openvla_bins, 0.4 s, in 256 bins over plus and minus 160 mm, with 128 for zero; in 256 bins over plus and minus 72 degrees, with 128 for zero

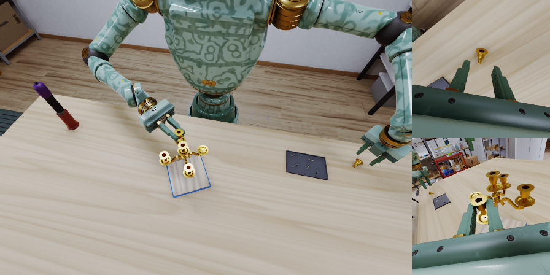R -89 -11 636, 74 64 -23, -67 61 -42, 19. L 566 68 706, 9 52 85, 54 69 -48, 40. Base. Camera 690, 0 -57 -82

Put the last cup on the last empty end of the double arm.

129 132 133 131 131 126 39 128 128 128 128 128 128 93 128 128 128
